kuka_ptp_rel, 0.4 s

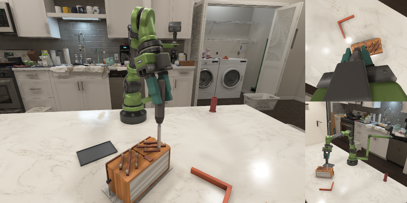R joints 18 17 -26 81 -2 79 -62, 408 -272 289, 35 -5 -94, -14 -99 0, 33. Camera 634 -599 417, -59 74 -33, 78 62 0

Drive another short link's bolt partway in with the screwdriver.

GRIP(23.0)
